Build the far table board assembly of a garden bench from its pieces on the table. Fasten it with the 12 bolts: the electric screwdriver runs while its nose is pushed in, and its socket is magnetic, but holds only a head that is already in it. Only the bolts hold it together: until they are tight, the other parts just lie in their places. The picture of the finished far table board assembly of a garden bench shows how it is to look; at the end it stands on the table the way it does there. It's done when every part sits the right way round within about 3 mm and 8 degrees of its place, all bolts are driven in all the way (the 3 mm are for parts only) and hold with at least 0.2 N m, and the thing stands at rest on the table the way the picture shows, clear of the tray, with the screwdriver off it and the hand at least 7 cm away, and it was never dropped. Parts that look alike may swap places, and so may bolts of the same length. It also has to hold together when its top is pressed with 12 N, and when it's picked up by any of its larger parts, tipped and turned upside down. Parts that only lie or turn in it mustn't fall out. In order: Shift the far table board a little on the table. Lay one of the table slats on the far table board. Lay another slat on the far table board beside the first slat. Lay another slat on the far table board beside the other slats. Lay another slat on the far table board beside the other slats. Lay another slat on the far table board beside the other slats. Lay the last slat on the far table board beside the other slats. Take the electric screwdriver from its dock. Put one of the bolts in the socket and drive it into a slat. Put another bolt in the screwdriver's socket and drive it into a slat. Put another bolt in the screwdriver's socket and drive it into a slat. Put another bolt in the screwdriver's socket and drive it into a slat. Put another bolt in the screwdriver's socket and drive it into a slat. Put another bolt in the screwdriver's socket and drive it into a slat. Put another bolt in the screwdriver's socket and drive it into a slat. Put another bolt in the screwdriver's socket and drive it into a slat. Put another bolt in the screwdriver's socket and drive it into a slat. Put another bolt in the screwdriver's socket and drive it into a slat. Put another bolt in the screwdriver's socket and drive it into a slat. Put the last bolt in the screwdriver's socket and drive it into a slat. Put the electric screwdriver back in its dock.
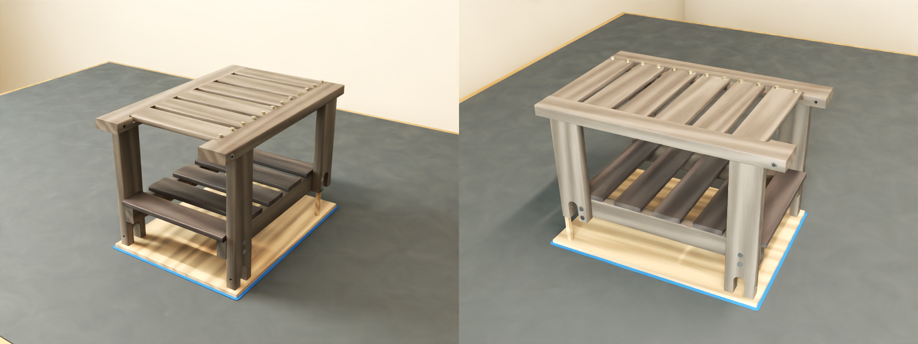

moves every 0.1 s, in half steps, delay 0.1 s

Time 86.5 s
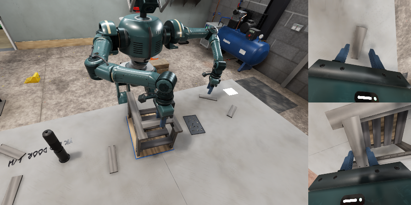C543 R522628355505600499471502596038e451582386 L626665471501600501520499598058e617583540

R511518500504500491500
R506516501501500494500
R500510500
R496504498
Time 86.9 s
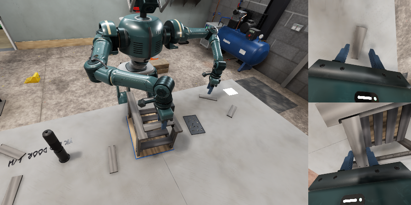C543 R524631355511599501471502596038e450585386 L626665471501600501520499598058e617583540

R495502498
R495502498
R496502498500500504500
R496506498499500508500
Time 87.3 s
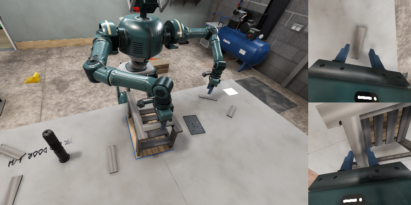C543 R523632354511599501471502596038e449586386 L626665471501600501520499598058e617583540

R498506499498500510500
R498506499496500509500
R498506499496500509500
hold
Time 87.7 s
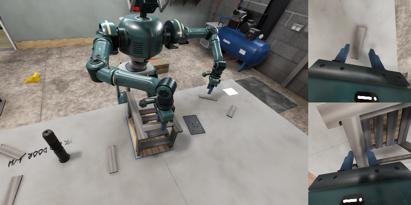C543 R523633354504600499471502596038e452585386 L626665471501600501520499598058e617583540

R500500500499500502514
R500500500500500500504
hold
R500500500
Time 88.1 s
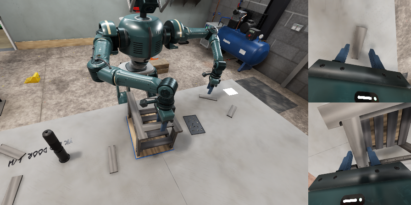C543 R523633354502600498471502596042e453585386 L626665471501600501520499598058e617583540

hold
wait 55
L500504500500500500494
L501510498
L501520498
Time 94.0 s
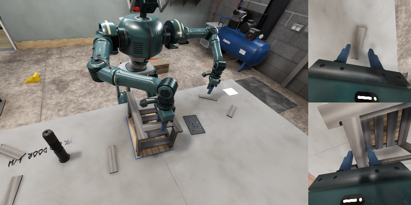C543 R523633354502600498471502596042e453585386 L626666471501600501520499598052e617583540

L499534497
L499544497500502500500
L501548498
L502544496
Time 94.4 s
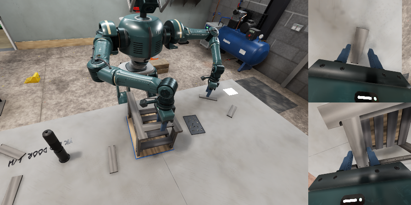C543 R523633354502600498471502596042e453585386 L626674470500600501521499598052e618585537

L501532498e505504483
L501520498
L500512500
L500506500
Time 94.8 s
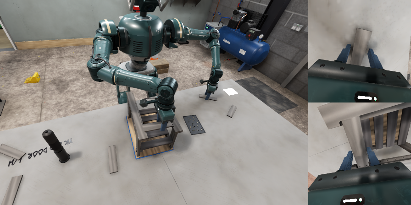C543 R523633354502600498471502596042e453584386 L626680470500600501521499598052e620587533

L501502498
hold
hold
L500500500500500500479
hold
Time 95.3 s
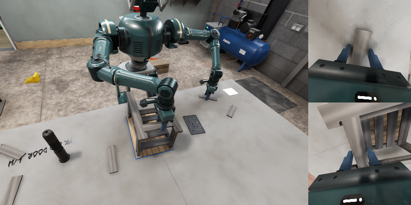C543 R523633354502600498471502596042e453584386 L626681470500600501521499598052e620587533

hold
hold
hold
hold
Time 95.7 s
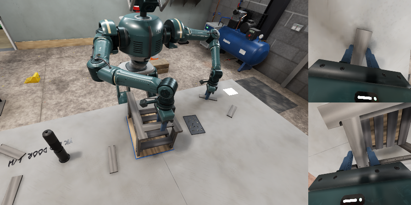C543 R523633354502600498471502596042e453584386 L626681470500600501521499598037e620587533

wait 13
R500494500 L500492500
R500484500 L497482501
R498470504 L496468500
R497458512502500496516 L493454497499496502500
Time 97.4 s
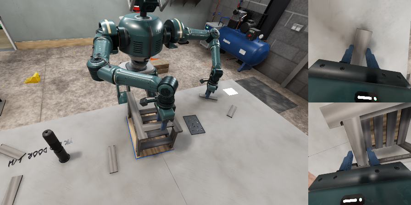C543 R523631354502600498471502596042e453584386 L626678470500600501521499598037e619586534

R495446531511498476500 L476438485497484507500
R492438553520496454500 L459428473496466514500
R488442571528494438500 L447432468497446523500
R490446583532494429500 L440440462496430529500
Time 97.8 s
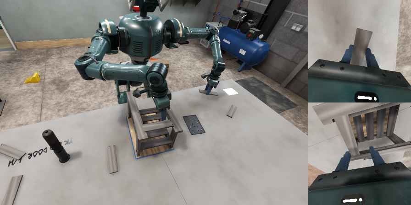C543 R521618363526596508469500595058e442583385 L620664466493600498502502600037e618584537

R488446587533494425500 L435448458500424535500
R485444588532494422500 L434452457503424538500
R484444585531494420500 L435454458508426541500
R483442582531496420500 L437454459513426541500
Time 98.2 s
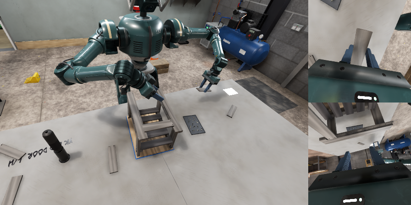C543 R518606382572563530464498593058e416596391 L605653458471595488447495585037e618583537

R481442577530496423500 L437454459516428542500
R481444573527498429500e442562562 L435454458519430546500
R492458558521500448500 L435454460525432548500
R506474542511500470500 L433454459529436548500
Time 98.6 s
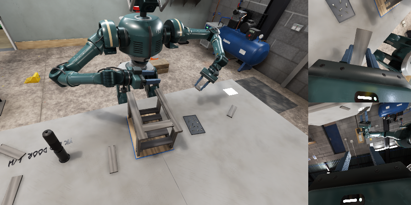C543 R514594398592510539461499592058e399610404 L590643450450584478418462543037e619584534

R508488526506498485500 L435454458533438550500e507500479
R504498511 L437454459536442553500
R501500503501500498500 L438452462537446554500
R502502501 L438452462542450554500
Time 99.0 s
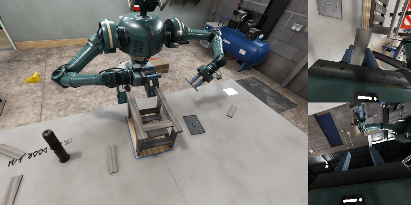C543 R515591403592500540460500592058e398615408 L575633441432567470432427491037e621585529

L437450459546452555500e507502470
Re502502496 L437450459547456558500
L437450459548460559500e507504464
L437446459552466560500
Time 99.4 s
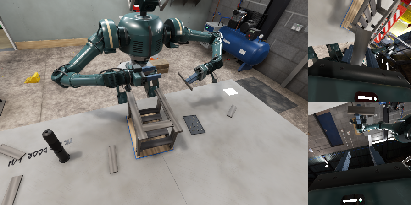C543 R515592403592499539461500592058e398615408 L560621432419546463478419447037e622587523

L439444460553472558500
L438448462555476559500
L439448460557480560500
L438450462557484560500
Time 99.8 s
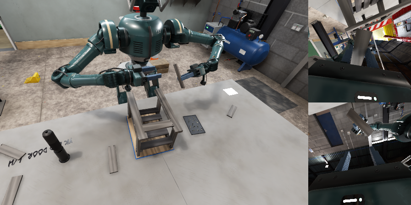C543 R516592403592499539461500592058e398615407 L547609422412523460524448418037e623588513

L436452461552490556500
L437456459544494548500
L446470465529496533500
L456484476513498515500
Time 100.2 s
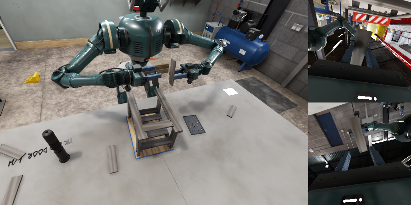C543 R515592403592499539461500592058e398615407 L534599412409503458541495409037e622592500

L474494489505500504500
L489498495
L496500498
hold
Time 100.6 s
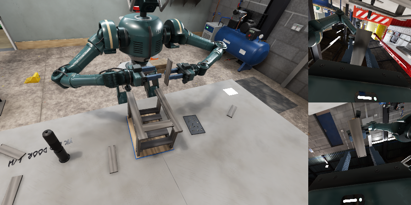C543 R515592403592499539461500592058e398615407 L529597410409501458542500409037e621593493

L499500502
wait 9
R500500500500500500494
R507502503
R520504509
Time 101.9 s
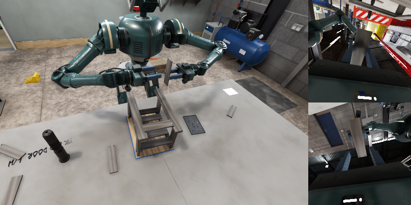C543 R515592403592499539461500592053e398615407 L529597410409501458542500409037e621593493

R537504516501500498500
R551502523502500496500
R549502524
R536500518
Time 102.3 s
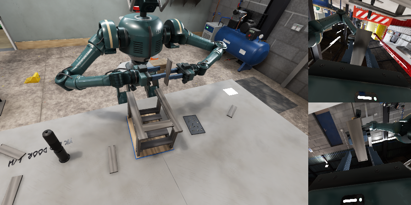C543 R523592406592498540460500592052e404618405 L529597410409501458542500409037e621593493

R522500510
R509500504
R504502502
hold
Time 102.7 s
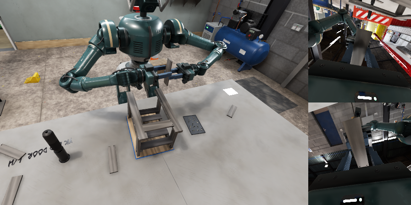C543 R529592409592498539461500592052e409618402 L529597410409501458542500409037e621593493

R502500501
R503500499501500498479
hold
R500500500500500500500
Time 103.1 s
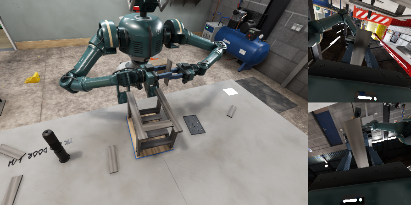C543 R529592409592497539461500592050e409619402 L529597410409501458542500409037e621593493

hold
hold
hold
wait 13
L500500500500500500521
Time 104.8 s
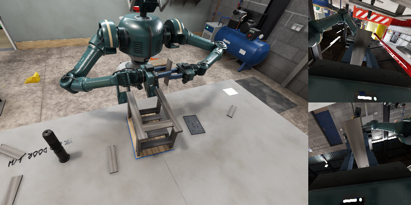C543 R529592409592497539461500592037e409619402 L529597410409501458542500409037e621593493

hold
hold
hold
R498500499
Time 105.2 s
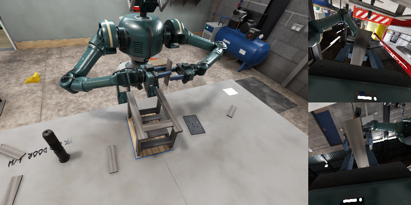C543 R529593409592497539461500592037e409619402 L529597410409501458542500409058e621593493

R489500495 L511500505
R479500488499500502500 L526500510
R476506470494500519500 L548506519497500497500
R476516446485500539500 L567512526492500492500
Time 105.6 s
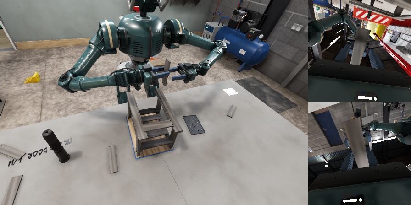C543 R526593407592500539461499592037e407618403 L533598411409501458542499409058e621593496

R483532434478500560500 L583522526484502477500
R490548428473502576500 L592530523475504463500
R492560424470504583500 L597538523466508452500
R488564423467506584500 L598544521463510446500
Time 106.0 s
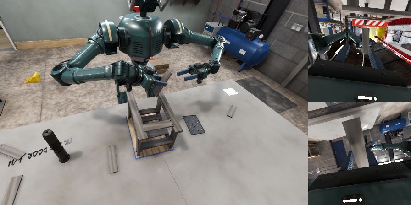C543 R523601392580548535462497592037e409601395 L551603417410514459538477410058e623589508

R486564424465506583500 L597542517462514444500
R483560425466506581500 L596542516462520444500
R482558427466506581500 L597546517463524444500
R482556431468506578500 L596546516465526445500e499488506
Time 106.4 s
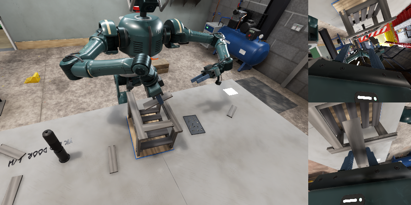C543 R519615375535592514468498595037e427585387 L572613422416540462509441420058e623587516

R486552448475504557500 L596544514465530445500
R491546470485500528500 L599544513469534447500
R497534488493500510500 L598544515473538447500
R501516498 L598540515473540447500
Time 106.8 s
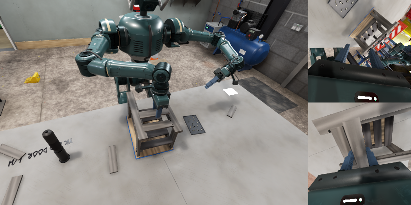C543 R517626365501600498471502596037e443579385 L594623426429563468464429439058e623585516

R503506503 L599540518474544449500
L597542517480546452500
R501502503 L597544517484548453500
L597542517485552454500
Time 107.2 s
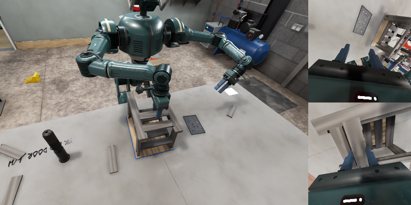C543 R517627365501600498471503596037e444579385 L616632431447582477423443471058e623585513

L597540519487554455500e501494478
L599538520491556457500
L599538518494556458500
L599540518498558460500
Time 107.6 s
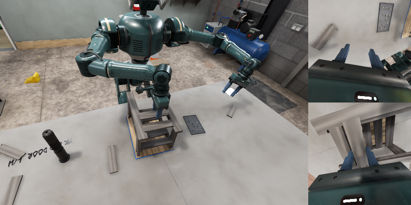C543 R517627366501600498471502596037e444579385 L639641436469594488405471511058e623585509

L597542517502558461500
L595546518505558463500
L584558518507548470500
L566568514504534480500
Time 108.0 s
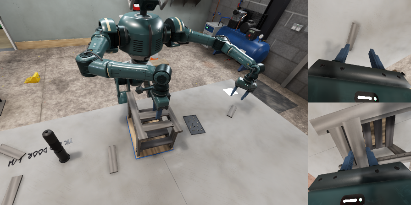C543 R517627366501600498471502596037e444579385 L660650440493600499414495551058e623587502

L539568506503520488500
L515560500
L502540496
L500518496
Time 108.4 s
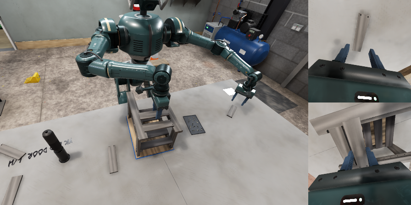C543 R517627366501600498471502596037e444579385 L668663441500600502421499562058e621592496

L500506496
L499504497
hold
hold
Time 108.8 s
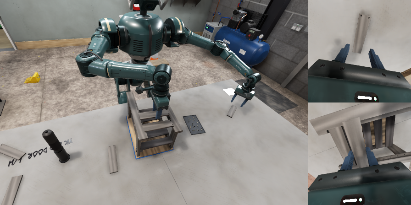C543 R517627366501600498471502596037e444579385 L668665441500600501421499561058e621593495

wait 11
R502502501502500496509
R507508503504500491500
R509512504505500489500
R507516503503500488500
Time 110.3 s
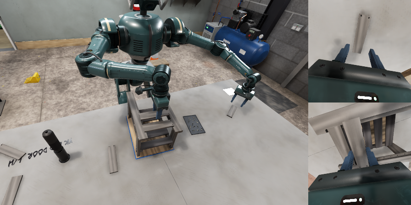C543 R518628366504600499471502596038e443580385 L668665441500600501421499561058e621593495

R505516504502500490500
R501512503
R500506500
R498504499
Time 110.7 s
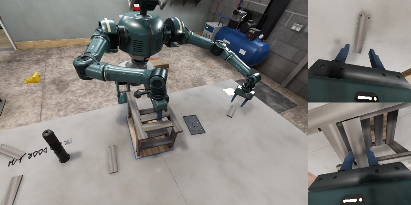C543 R519631367511599501471502596038e440583385 L668665441500600501421499561058e621593495

R495502498
R495500498499498502500
R496502498499498506500
R496506498498500510500
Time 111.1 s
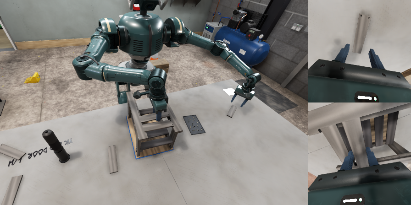C543 R518631366511599501471502596038e440583385 L668665441500600501421499561058e621593495

R496508498496500509509
R498508499496500509500
R498506499499500508500
hold
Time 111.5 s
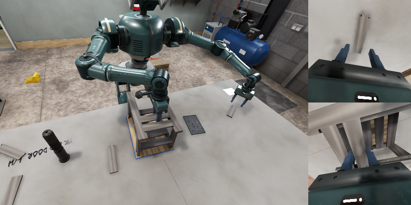C543 R518633366504600499470502596038e443583385 L668665441500600501421499561058e621593495

R500500500500500500514
R500500500500500500504
R500500500
hold
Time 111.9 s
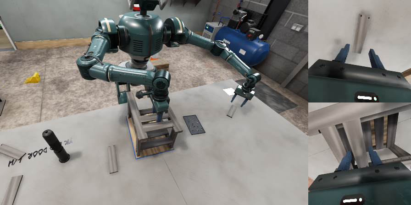C543 R518633366502600499470502596047e444582385 L668665441500600501421499561058e621593495

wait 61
L500502500500500500494
L500508500
L501518498
L499534497
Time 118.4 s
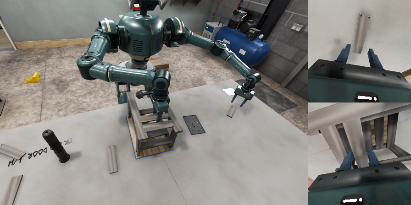C543 R518633366502600499470502595042e444582385 L668665441500600501421499561052e621593495

L499546497
L501548498498498499500
L500546500
L499536502
